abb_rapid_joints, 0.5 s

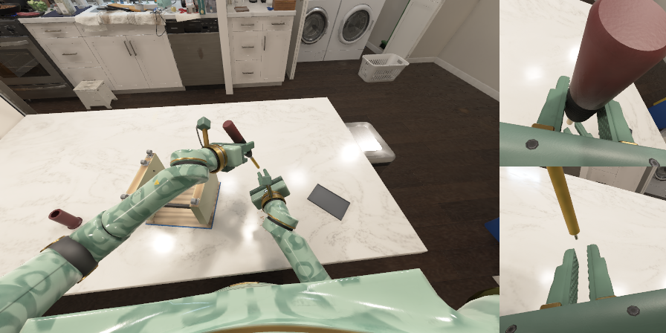R joints -8 -2 -25 108 -35 -38 23, 468 -92 168, 95 5 -31, 18 -89 41, 12. L joints 37 22 -54 114 32 -60 67, 495 -35 293, 67 -62 -41, -50 -79 36, 29. Torso joints 411. Base. Camera 117 -8 680, 60 -6 -79, -11 -99 0
T_ROB_R: MoveAbsJ [-8.2,-2.0,-25.1,108.3,-34.8,-37.8,23.5], vmax, fine, tool0;
T_ROB_R: g_MoveTo 11.6;
T_ROB_L: MoveAbsJ [37.1,21.7,-54.4,114.2,32.1,-60.3,66.5], vmax, fine, tool0;
T_ROB_L: g_MoveTo 29.4;
Set_torso [410.8];
Set_base [0.0,0.0,0.0];

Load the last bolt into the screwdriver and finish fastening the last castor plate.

T_ROB_R: MoveAbsJ [-5.2,15.1,-22.9,118.4,0.3,-49.2,18.1], vmax, fine, tool0;
T_ROB_R: g_MoveTo 21.6;
T_ROB_L: MoveAbsJ [55.6,37.7,-61.0,113.1,67.3,-53.3,37.8], vmax, fine, tool0;
T_ROB_L: g_MoveTo 0.2;
